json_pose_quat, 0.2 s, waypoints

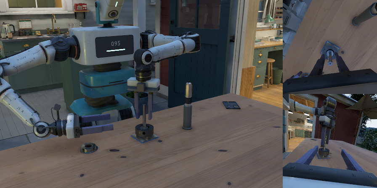R 379 -164 104, 34 94 2, 94 -34 0, 100. L 399 -5 100, -1 1 -100, 76 65 0, 44. Base. Camera 1305 -592 540, -81 51 -30, 54 84 -1
{"right": {"position": [0.379, -0.164, 0.104], "rotation": [0.410, -0.573, -0.401, -0.586], "gripper": 0.100}, "left": {"position": [0.399, -0.005, 0.100], "rotation": [0.005, -0.420, -0.908, -0.001], "gripper": 0.044}, "base": [0.000, 0.000, 0.000]}

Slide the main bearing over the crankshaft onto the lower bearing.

{"right": {"position": [0.378, -0.170, 0.104], "rotation": [0.406, -0.577, -0.405, -0.581], "gripper": 0.112}, "left": {"position": [0.398, -0.004, 0.101]}}
